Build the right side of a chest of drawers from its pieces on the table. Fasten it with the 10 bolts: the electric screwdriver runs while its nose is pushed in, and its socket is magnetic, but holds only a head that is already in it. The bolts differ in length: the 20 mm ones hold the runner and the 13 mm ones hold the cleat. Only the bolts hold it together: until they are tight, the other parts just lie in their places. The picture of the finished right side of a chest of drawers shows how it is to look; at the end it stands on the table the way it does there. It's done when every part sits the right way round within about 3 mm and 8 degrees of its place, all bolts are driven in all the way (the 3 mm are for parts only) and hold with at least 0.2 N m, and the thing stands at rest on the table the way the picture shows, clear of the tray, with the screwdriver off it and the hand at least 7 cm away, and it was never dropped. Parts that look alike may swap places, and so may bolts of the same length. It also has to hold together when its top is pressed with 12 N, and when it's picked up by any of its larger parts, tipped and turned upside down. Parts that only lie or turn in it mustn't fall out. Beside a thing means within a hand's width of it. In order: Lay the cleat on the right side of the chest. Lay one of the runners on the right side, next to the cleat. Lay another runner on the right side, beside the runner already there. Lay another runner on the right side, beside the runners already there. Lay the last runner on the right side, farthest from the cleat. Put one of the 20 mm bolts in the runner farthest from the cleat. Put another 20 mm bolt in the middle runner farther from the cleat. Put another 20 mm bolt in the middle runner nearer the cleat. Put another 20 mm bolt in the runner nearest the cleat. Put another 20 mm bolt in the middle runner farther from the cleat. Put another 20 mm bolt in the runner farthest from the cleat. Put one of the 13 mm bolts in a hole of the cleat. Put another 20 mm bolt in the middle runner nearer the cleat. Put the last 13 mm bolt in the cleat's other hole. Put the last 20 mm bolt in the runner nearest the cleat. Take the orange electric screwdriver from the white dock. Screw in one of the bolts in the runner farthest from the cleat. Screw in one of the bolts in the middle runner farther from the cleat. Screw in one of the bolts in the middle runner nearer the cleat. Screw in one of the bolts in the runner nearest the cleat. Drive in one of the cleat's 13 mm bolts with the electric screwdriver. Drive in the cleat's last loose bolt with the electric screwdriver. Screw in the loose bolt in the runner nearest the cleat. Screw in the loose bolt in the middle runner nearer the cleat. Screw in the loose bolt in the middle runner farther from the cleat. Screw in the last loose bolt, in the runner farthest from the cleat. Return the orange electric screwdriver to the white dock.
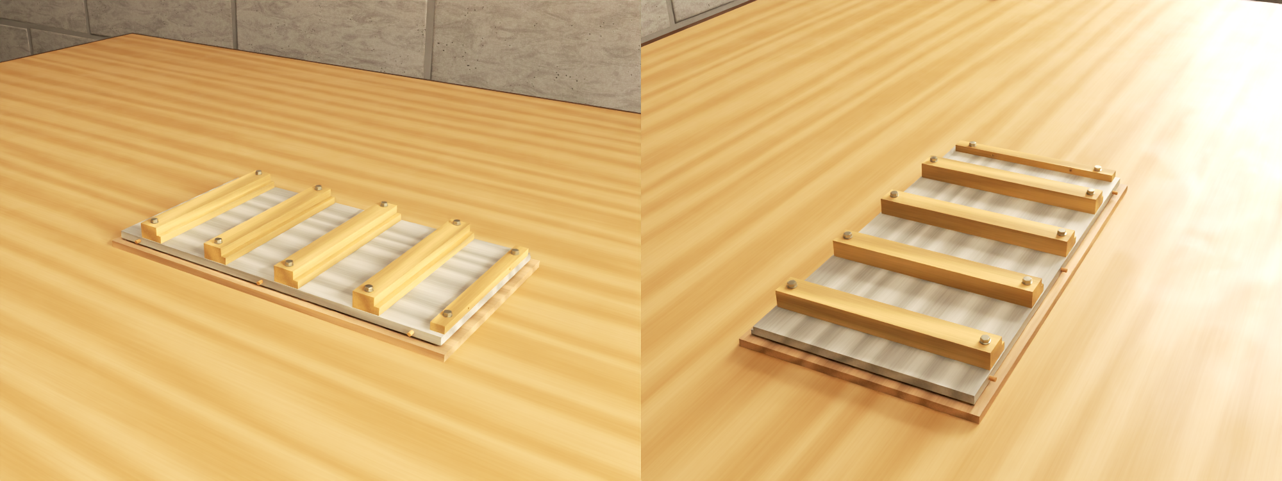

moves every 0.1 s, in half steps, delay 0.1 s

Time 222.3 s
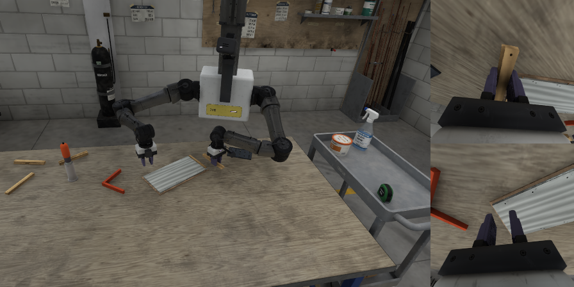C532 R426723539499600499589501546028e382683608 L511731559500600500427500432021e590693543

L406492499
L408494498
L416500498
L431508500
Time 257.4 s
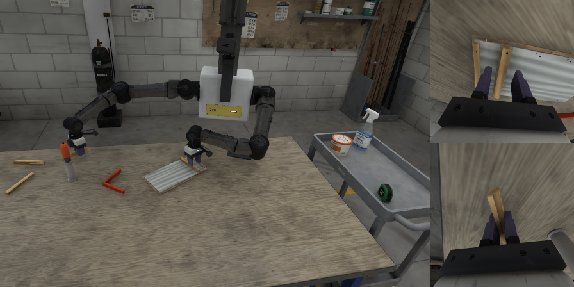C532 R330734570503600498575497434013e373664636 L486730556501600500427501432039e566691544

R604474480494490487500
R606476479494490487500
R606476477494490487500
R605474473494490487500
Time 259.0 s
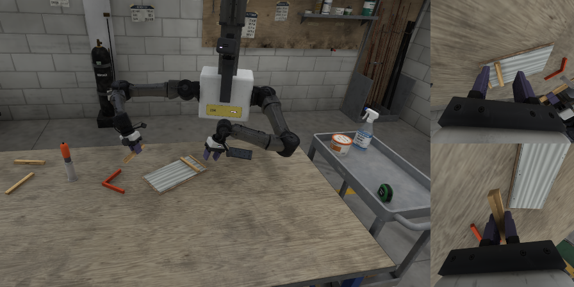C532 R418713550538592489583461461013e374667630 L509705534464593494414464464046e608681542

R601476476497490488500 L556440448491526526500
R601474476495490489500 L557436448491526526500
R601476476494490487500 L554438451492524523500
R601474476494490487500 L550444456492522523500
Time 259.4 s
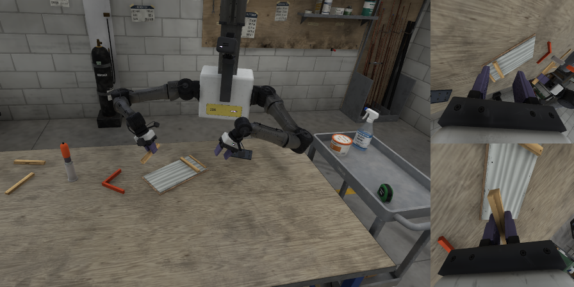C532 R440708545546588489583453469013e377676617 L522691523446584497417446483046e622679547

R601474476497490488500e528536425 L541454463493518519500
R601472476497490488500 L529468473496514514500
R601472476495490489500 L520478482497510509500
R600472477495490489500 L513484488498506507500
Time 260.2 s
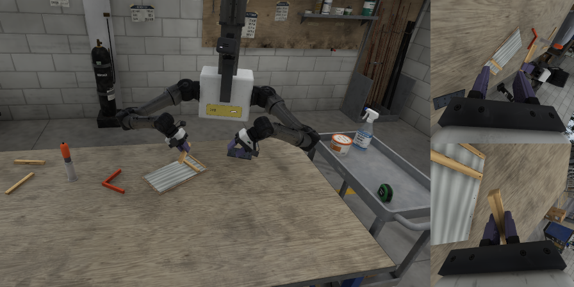C532 R483697535561578492577438484013e396689584 L531680514434575502425434499046e628679549

R600476477495492489500 L508492493499504504500
R598476479495492489500 L507490494499504502500
R594482480495492489500 L507490494499504502500
R585496483497492490500 L507492494499504504500
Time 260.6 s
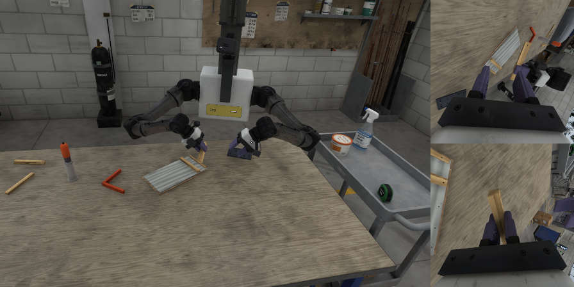C532 R504692530568573493573432492013e411692570 L533678513432573503427432502046e629678550

R569508488 L507494494
R552520493497498497500 L505494494499502502500
R534524496 L501498496497504503500
R520520498 L491508497499502504500
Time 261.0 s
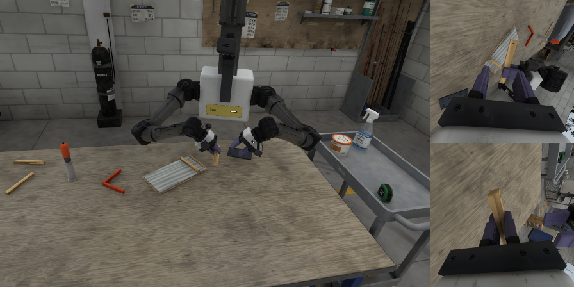C532 R518694527571571494570429495013e420695565 L534677512430572504429430504046e629679550

R510510497 L479520498
R504504499 L467532501500500500500
L461538503
L461538503
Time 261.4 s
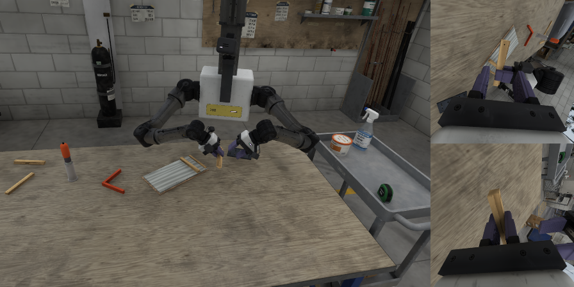C532 R520696527571570494570429495013e421696565 L529682512429571505430429505046e625682549

L470532503
L480522502
L488512501
hold
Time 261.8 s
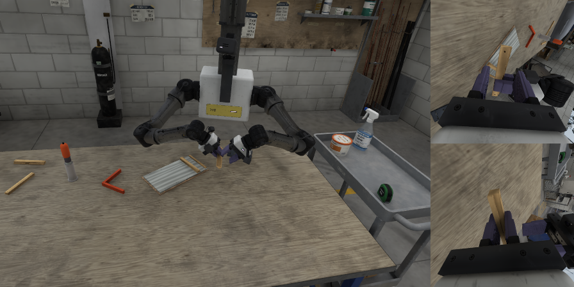C532 R520696527571570494570429495013e421696565 L523688512429571505430429504046e622685548

hold
hold
L500500500
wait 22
L500502500
L497504503
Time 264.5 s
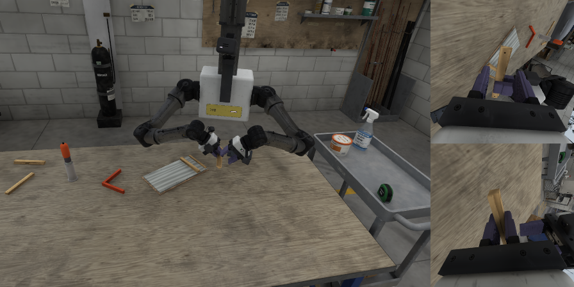C532 R520696527571570494570429495013e421696565 L523688512429571505429429504046e622685548

L493508506500502500500
L488512510
L483516511
L481520512
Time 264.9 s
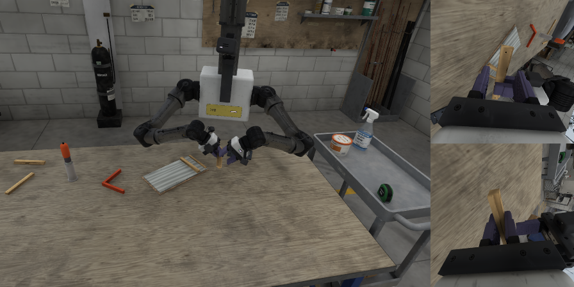C532 R520696527571570494570429495013e421696565 L521690514429571505430429505046e621687548

L480520510
L481518508
L484514503
L490510501
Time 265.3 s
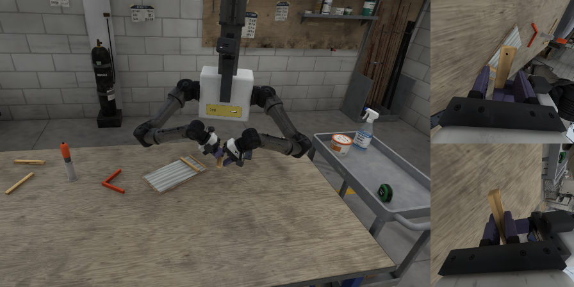C532 R520696527571570494570429495013e421696565 L517694516429571505429429505046e618689548

L494506500
hold
hold
L500500500498500501460
L500500500498500501460
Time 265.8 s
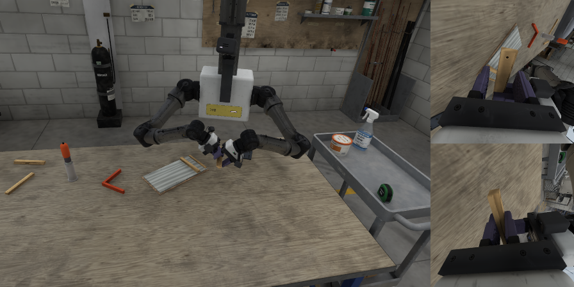C532 R520696527571570494570429495013e421696565 L516695516429571505430429505046e618689548

L500500500500500500460
hold
hold
L500500500500500500460
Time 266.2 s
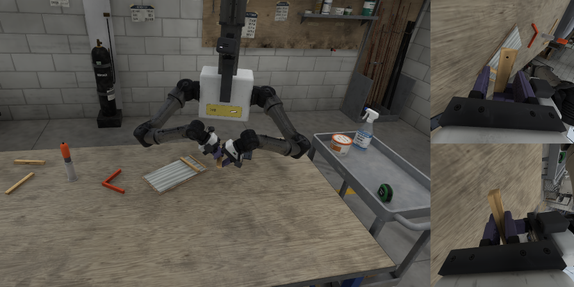C532 R520696527571570494570429495013e421696565 L516695516429571505430429505036e618689548

hold
hold
hold
hold
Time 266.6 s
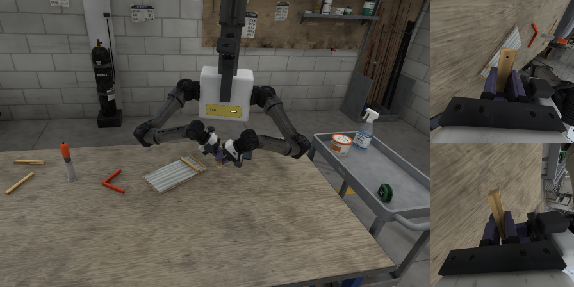C532 R520696527571570494570429495013e421696565 L516695516429571505430429505021e618689548

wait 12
R500500500500500500514
R500500500500500500507
hold
hold
hold
hold
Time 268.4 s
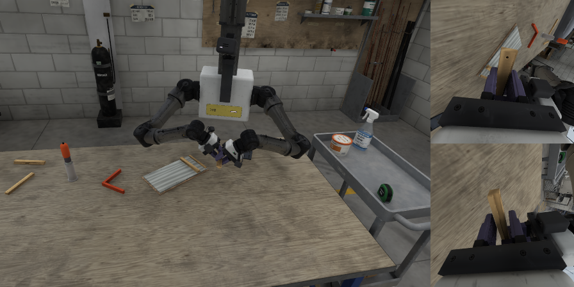C532 R520696527571570494570429495021e421696565 L516695516429571505430429505021e618689548

hold
hold
R500500500500500500511
hold
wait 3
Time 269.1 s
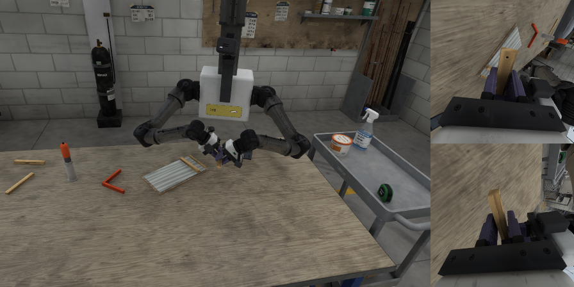C532 R520696527571570494570429495030e421696565 L516695516429571505430429505021e618689548

hold
R494496500e492490500
R485486500
R471472500
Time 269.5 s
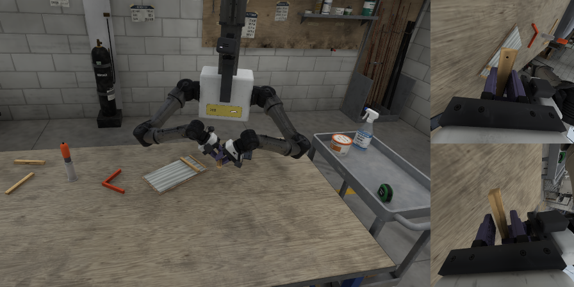C532 R519695527571570494570429495031e419694565 L516695516429571505430429505021e618689548

R459456502
R455456503
R466464504
R480478502
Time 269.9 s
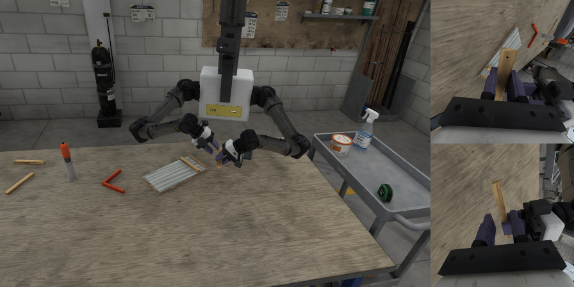C532 R510687528571570494570429495031e414690567 L516695516429570505430429505021e618689548

hold
hold
hold
hold
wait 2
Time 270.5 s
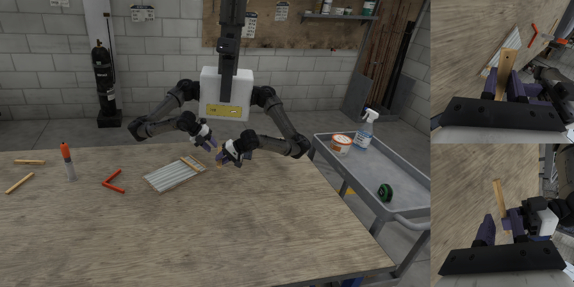C532 R509685528571570494570429495031e413689567 L516695516429571505430429505021e618689548

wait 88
R494502502501500502500 L499500502504498499500
R486506502501500504500 L495502504510492497500
R470510503500500508500 L488508508519482492500
R449518505502500514500 L477514515532470488500e485490490
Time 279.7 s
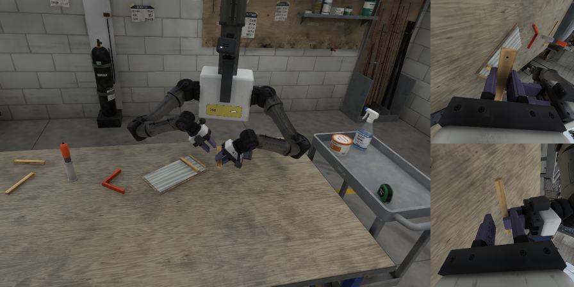C532 R506687528569573494572431495031e411688568 L515696516431572506428431496021e617689547

R429524506501500518500 L471518523546458486500
R414530507500500523500 L466520527553450482500
R406532507502500527500 L462522528554446480500
R402532508504500528500 L462524528554442478500
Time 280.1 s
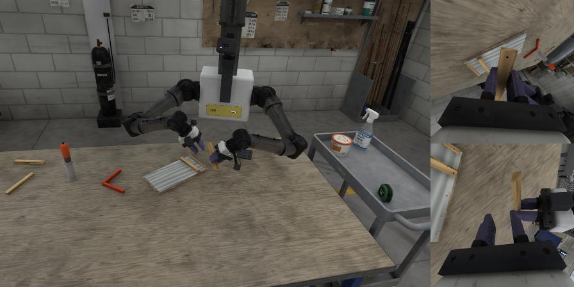C532 R489693530556583495582444494031e402686576 L508700522437577510430450448021e610688544

R400530509502500527500 L464524527551440476500
R400530509502500527500 L465524529551440475500
R400532509502500529500 L463524530549438475500
R402532506502500529500 L464522527545438474500
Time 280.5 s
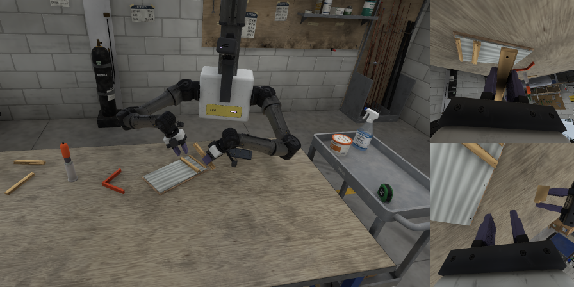C532 R468699531539592496592461493031e393682585 L500706528447583515457488410021e601688542

R402532508502500527500 L464522525542436473500
R400530509502500527500 L464522527540434472500
R400530509502500529500 L462522528535432471500e450492492
R400532509502500529500 L462522528533432471500
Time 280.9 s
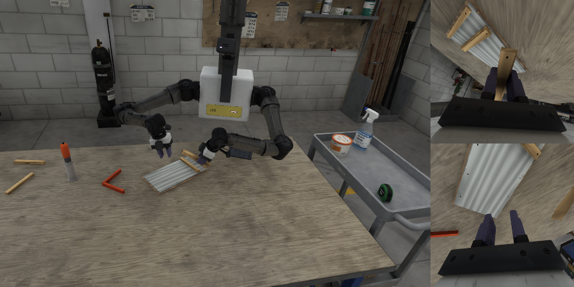C532 R447706533520598498598480493031e386679595 L492710534457589516505520402021e591687541

R408530506504500526500e478482538 L464522525529432473500
R418526505502500522500 L464522525527430471500
R437518504501500518500 L464522525525428472500
R455514503501500512500 L464524527521428473500
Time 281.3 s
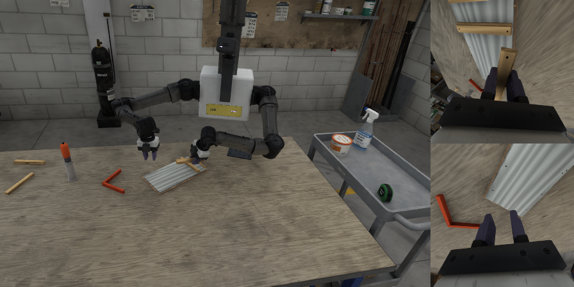C532 R429711534503600499600497493031e382676602 L485715539468593516557532424021e579687541

R475508501500500506500 L466522527517428472500
L466522525515426473500
L463522523512424476500
L464522525508424477500
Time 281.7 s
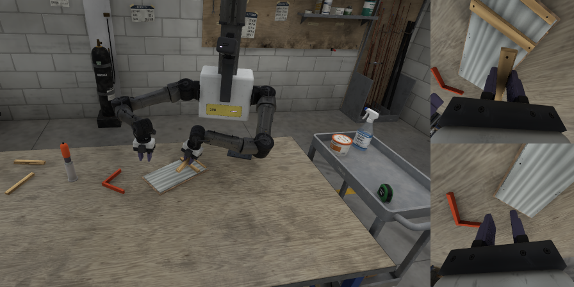C532 R426712535500600500600499493031e382676603 L477720545479597512592524469021e567688542

L466522525506424477500e445500512
L466522525504424478500
L465522523500422479500
L464522525497422482500
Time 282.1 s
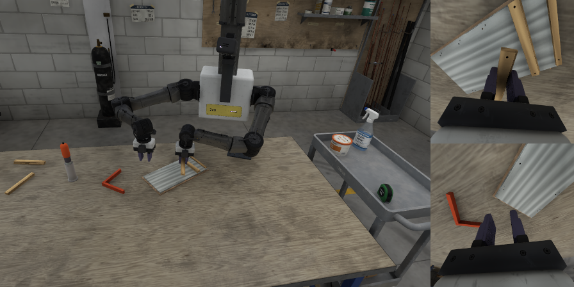C532 R426712534500600499600499493031e382676603 L470725550490599506597508525021e555689546

L468524524495428485500
L473530521494440487500
R500500500 L479538514495456491500
L488540508496474495500
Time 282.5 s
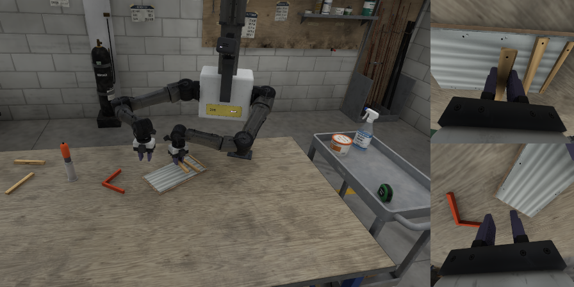C532 R426712535500600499600500493031e382676603 L463731554499600501577501564021e545692551

L495536504499488498500
L501526502e499506502
L500516500
hold
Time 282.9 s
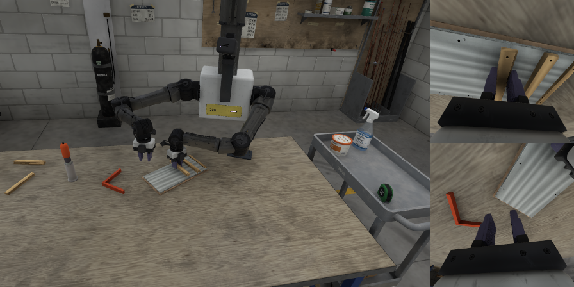C532 R426712535501600499600499493031e382676603 L463737555499600500573500568021e544694553

L500502500500500500500
hold
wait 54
L500502500
L500506500499500498500
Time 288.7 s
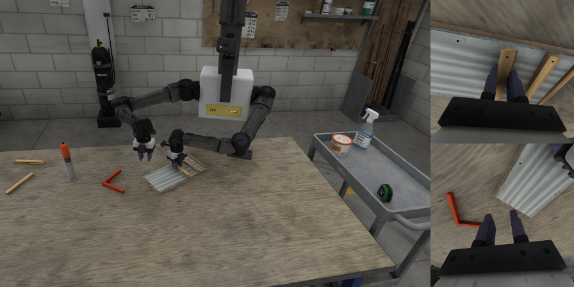C532 R426712535501600499600499493031e382676603 L463738555499600500573500568021e545695553

L500510500
L500512500
L500512500
L499510498
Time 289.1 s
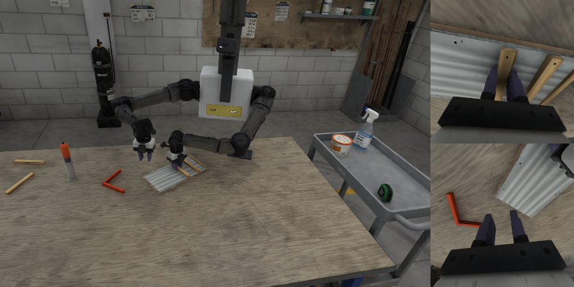C532 R426712535500600499600499493031e382676603 L463740555500600500573500568021e544696553

L499506498
hold
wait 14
L500506500499498498515
L500504500
